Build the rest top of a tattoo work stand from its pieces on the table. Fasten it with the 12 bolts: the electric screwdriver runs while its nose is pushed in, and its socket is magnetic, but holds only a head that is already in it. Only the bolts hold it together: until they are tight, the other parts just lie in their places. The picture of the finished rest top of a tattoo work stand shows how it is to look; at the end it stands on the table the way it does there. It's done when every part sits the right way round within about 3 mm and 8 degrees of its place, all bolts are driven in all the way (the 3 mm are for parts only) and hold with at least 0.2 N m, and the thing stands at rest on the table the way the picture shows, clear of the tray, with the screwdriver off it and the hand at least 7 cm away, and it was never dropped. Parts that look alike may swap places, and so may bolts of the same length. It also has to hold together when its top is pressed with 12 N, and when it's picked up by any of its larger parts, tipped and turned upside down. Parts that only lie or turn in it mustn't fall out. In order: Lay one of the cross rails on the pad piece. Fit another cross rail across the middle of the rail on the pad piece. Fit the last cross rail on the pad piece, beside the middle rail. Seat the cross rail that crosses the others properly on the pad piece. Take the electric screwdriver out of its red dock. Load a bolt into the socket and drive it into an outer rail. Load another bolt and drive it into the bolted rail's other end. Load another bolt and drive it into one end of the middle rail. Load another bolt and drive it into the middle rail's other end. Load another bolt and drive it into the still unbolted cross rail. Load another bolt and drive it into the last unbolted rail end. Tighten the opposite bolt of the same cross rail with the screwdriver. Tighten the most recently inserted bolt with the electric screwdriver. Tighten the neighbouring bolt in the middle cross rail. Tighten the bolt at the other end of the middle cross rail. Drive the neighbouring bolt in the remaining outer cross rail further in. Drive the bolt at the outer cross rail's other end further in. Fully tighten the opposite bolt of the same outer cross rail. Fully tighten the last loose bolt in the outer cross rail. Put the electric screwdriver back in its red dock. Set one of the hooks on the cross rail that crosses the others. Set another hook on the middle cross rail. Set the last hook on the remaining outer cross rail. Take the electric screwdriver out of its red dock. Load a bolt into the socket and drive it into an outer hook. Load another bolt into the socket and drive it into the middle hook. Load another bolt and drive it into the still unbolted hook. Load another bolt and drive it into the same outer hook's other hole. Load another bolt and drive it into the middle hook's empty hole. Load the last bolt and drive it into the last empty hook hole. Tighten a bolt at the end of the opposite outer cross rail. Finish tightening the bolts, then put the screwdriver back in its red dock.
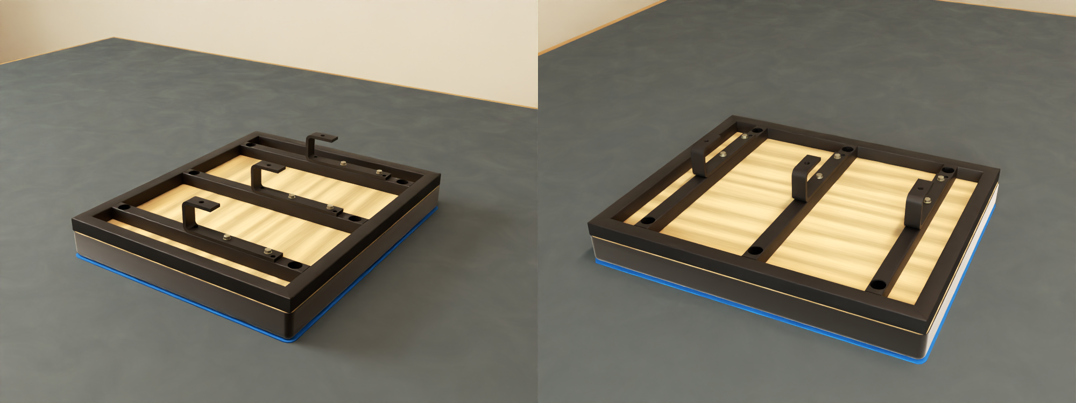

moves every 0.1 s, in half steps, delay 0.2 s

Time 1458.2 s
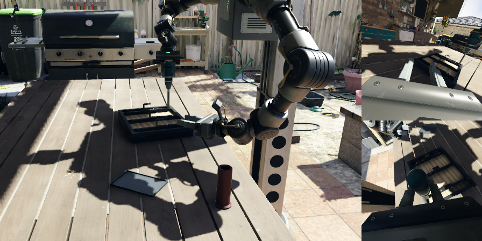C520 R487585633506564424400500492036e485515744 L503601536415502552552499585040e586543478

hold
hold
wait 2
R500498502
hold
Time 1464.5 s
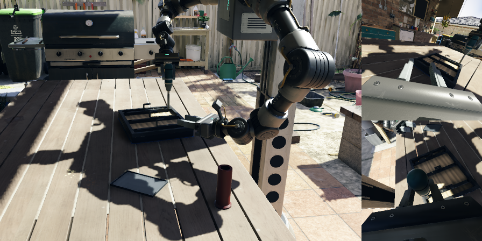C520 R488587633511564424401500485036e484516742 L503601536415502552552499585040e586543478

R500492500
hold
hold
hold
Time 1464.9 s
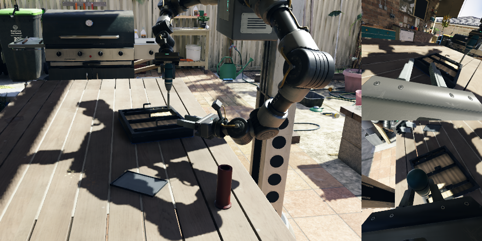C520 R487586633511564424401500485036e484515743 L502601536415502552552499585040e586543478

hold
hold
hold
R500502500
R500514500
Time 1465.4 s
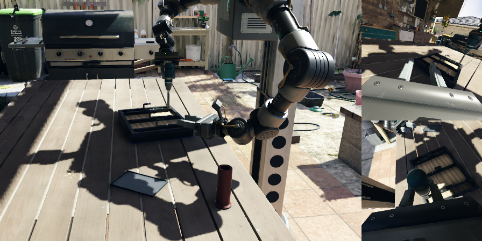C520 R487586633511564424401500485036e484515743 L503601536415502552552499585040e586543478

R500516500500502500500
R500500500
R500498500500500500500
hold
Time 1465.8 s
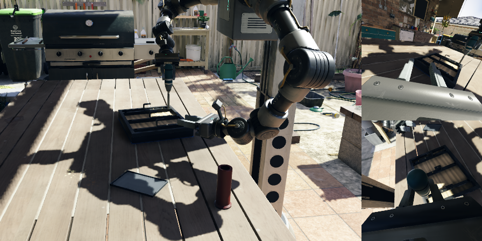C520 R488587633511564424401500485036e484516742 L503601536415502552552499585040e586543478

hold
hold
hold
hold
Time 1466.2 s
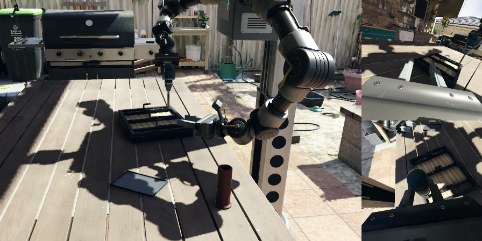C520 R488587633511565424401500485036e484516742 L503601536415502552552499585040e586543478

R500500500
R500488500
R500480500
hold
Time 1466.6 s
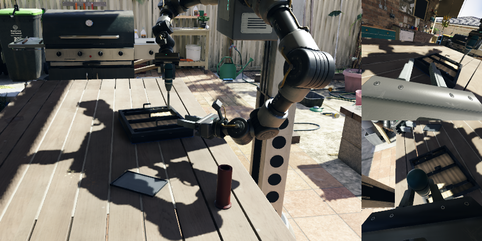C520 R488587633511565424401500485036e484516742 L503601536415502552552499585040e586543478

hold
hold
hold
hold
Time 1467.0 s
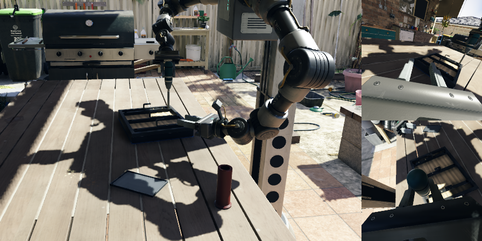C520 R487585633511565425401500485036e483514743 L503601536415502552552499585040e586543478

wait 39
R500494502
R500490500
R500478500
R502466500
R500450500
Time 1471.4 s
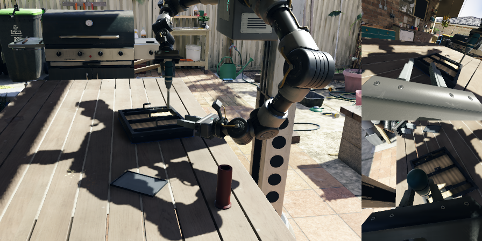C520 R487584633511565425401500485036e483514743 L503601536415502552552499585040e586543478

R496440498
R481444494
R463456488
R440474480498500500500e475472476
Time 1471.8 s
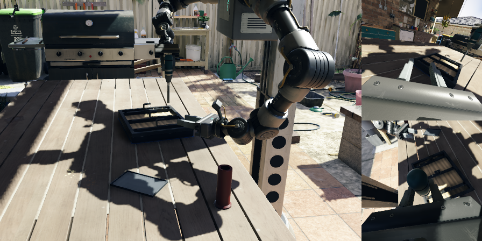C520 R487574633511565425401500485036e482507744 L503601536415502552552499585040e586543478

R425490475
R433510477
R450524483
R475534492
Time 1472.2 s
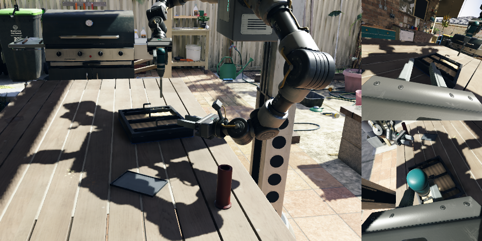C520 R475570629512564424401500485036e478503739 L503601536415502552552499585040e585543477

R492536499
R500530502
R502520502
R500510500
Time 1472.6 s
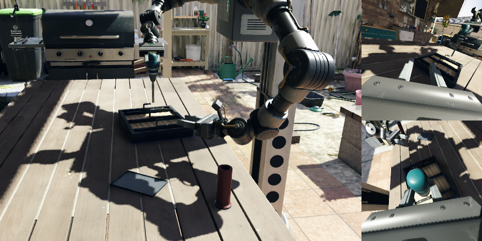C520 R470577627511564424401500485036e477508736 L503601536415502552552499585040e585543477

R500502500
hold
hold
hold
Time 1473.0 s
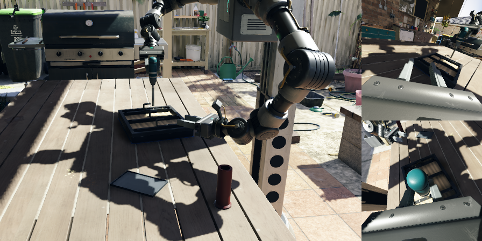C520 R470579627511564424401500485036e477509736 L503601536415502552552499585040e585543477

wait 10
R500500500
R502508500
R502516500
R502520500
R500518500
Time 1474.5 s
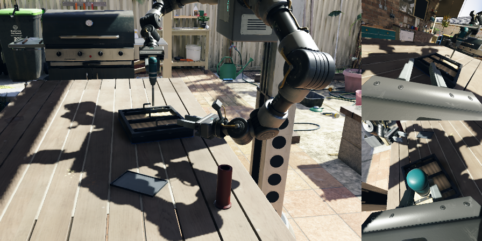C520 R470580627511564424401500485036e477510736 L503601536415502552552499585040e585543477

R500510500
hold
hold
hold
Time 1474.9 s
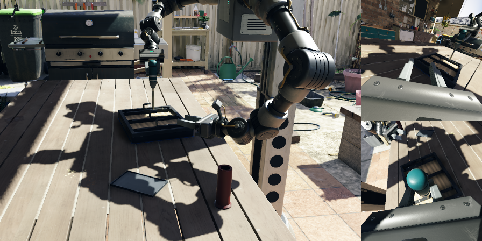C520 R470583627511564424401500485036e477511735 L503601536415502552552499585040e585543477

hold
hold
hold
hold
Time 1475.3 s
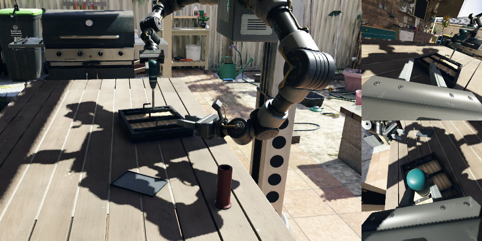C520 R470583627511564424401500485036e477511735 L503601536415502552552499585040e585543477

hold
hold
R502500500500494500500
R502496500500486500500
R502494500500486500500
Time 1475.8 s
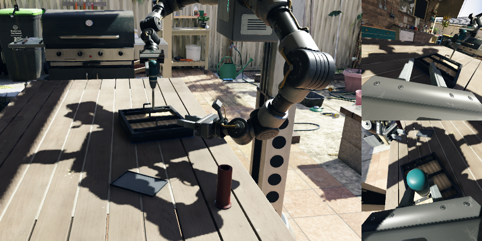C520 R470583627511564424401500485036e477511735 L503601536415502552552499585040e585543477

hold
hold
hold
hold
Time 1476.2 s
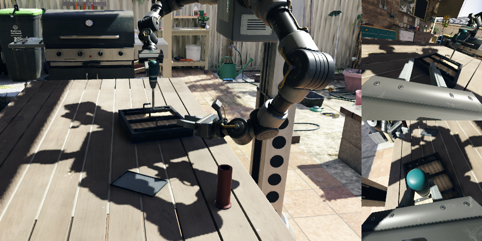C520 R471583627517564425402500478036e476510734 L502601536415502552552499585040e585543477

hold
R500500500
R500510500
R500514500500502500500
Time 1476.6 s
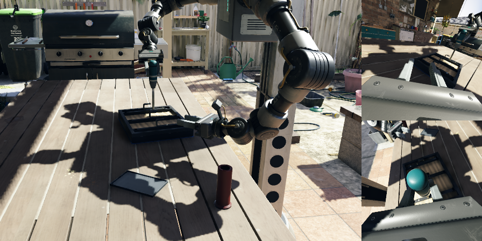C520 R471583627517564425402500478036e476510734 L502601536415502552552499585040e585543477

R500502502
R500490502500504500500
R498502500500502500500
R500504500500498500500
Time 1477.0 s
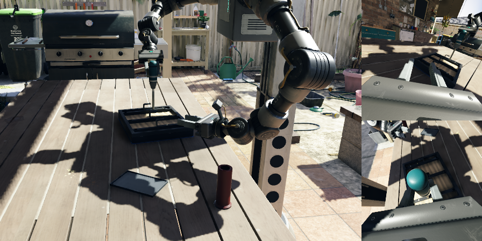C520 R471583627516564425402500479036e476511734 L503601536415502552552499585040e586543477

hold
R500504500
hold
hold
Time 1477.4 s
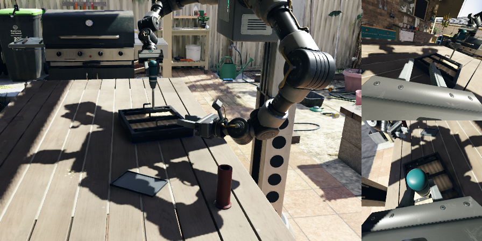C520 R471583627517564425402500478036e476511733 L503601536415502552552499585040e585543477

R500502500
R500498500
hold
R500498500
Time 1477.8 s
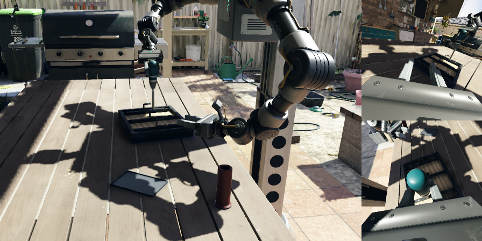C520 R470583627517564425402500478036e475511733 L503601536415502552552499585040e585543477

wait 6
R500502500
R500512500
R500514500498502502500
R500502500
R498498500500500500500
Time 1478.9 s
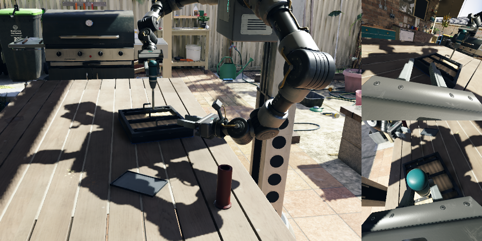C520 R470583627517564425402500478036e475511733 L503601536415502552552499585040e585543477

R498502500
hold
hold
hold
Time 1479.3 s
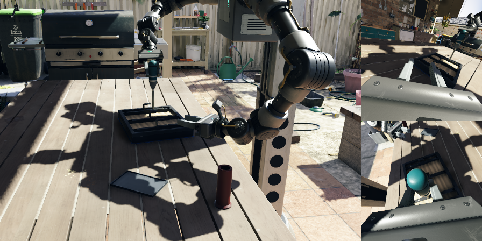C520 R470583627517564425402500478036e476511733 L503601536415502552552499585040e585543477

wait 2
R500500500
R500490500
R500484500
hold
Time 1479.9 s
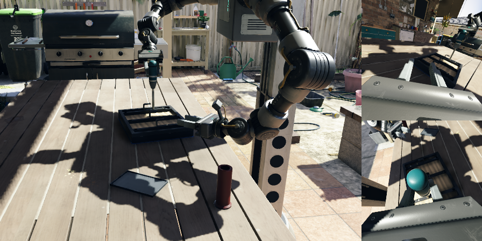C520 R471583627517564425402500478036e476511734 L503601536415502552552499585040e585543477

R500490502
hold
hold
hold
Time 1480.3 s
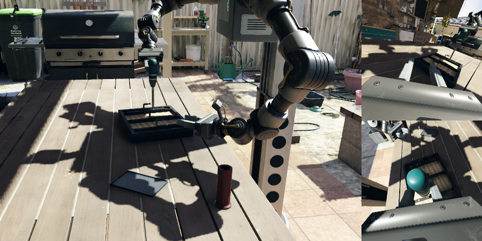C520 R471581627517565425402500478036e476510734 L503601536415502552552499585040e585543477

hold
R500498500
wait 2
R500494500
R500486500
R500472500
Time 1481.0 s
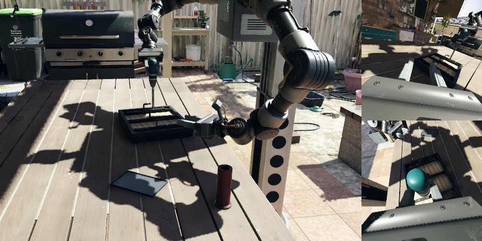C520 R470581627517564425402500478036e476510734 L503601536415502552552499585040e585543477

R498456500
R481450494
R460452486
R431468475
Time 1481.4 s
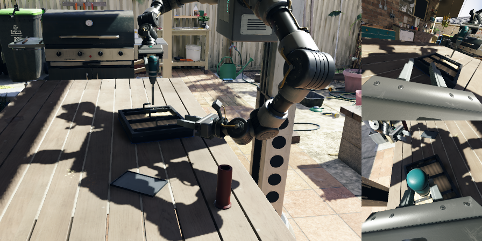C520 R470575627516564425402500478036e475505735 L503601536415502552552499585040e585543477

R408484467
R395498460
R395502460e464494427
R419514470
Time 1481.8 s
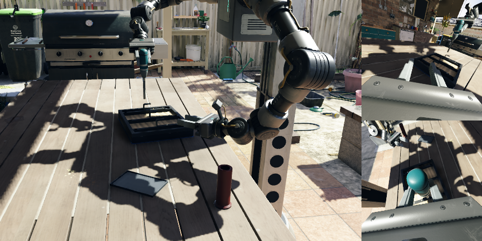C520 R456570622517564425402500478036e470503725 L503601536415502552552499585040e585543477

R444526482
R473540493
R490546499
R498542500
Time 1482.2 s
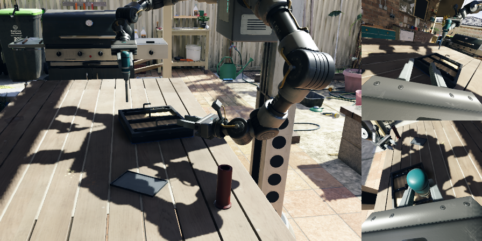C520 R441574616517564425402500478036e466504715 L502601536415502552552499585040e585543477

R500530500
R502514500
hold
hold
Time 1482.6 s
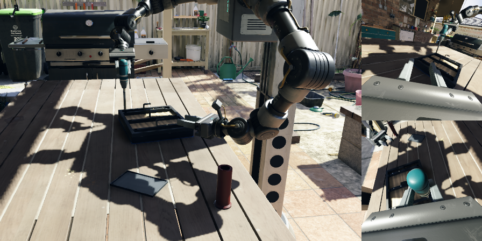C520 R440581616517564425402500478036e466508713 L502601536415502552552499585040e585543477

R500498502
hold
hold
hold
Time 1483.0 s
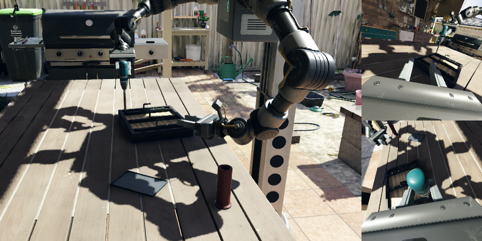C520 R440582616517564425402500478036e466509713 L503601536415502552552499585040e585543477

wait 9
R500500500
R502506502
R502510502
R502510502
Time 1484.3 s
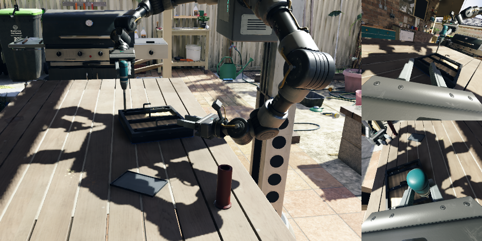C520 R440582616517564425402500478036e466509713 L503601536415502552552499585040e585543477

R500506500
R500506500
R500504500
hold
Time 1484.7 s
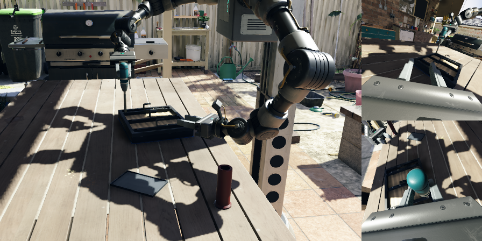C520 R440584616517564425402500478036e466510713 L503601536415502552552499585040e585543477

hold
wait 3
R500502502
R502510502
R502514500
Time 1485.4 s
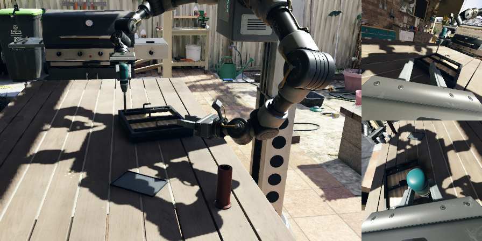C520 R440585616517564425402500478036e466511713 L503601536415502552552499585040e585543477

R502510500
hold
hold
hold
